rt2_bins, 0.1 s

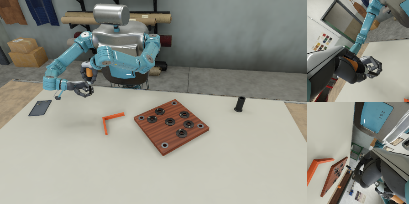R 579 -34 924, 32 87 -37, -94 35 0, 0, tips 19 40 106, 19 54 108, 6 45 65. L 584 -20 1031, 4 -29 -96, 38 89 -26, 21, tips 15 -23 125, 24 -61 126, 6 -57 126. Base. Camera 1351 481 1550, -76 -16 -63, -18 98 -3

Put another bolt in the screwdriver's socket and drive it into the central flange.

0 128 128 128 128 128 128 255 128 128 128 128 128 128 128 128 128 128 129 130 128 128 128 237 128 128 128 128 128 128 128 128 128 128 128 128
